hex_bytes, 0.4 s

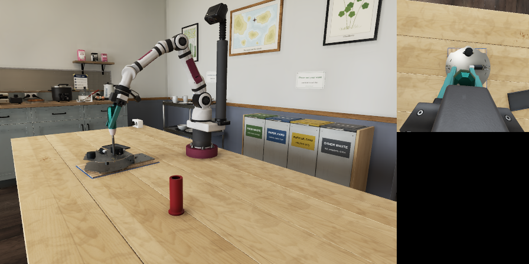R -382 179 1077, -32 91 -25, -61 0 79, 31. Camera 377, 0 19 98, 100 -1 0

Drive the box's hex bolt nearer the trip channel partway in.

7F27CE7F5800800800FF5
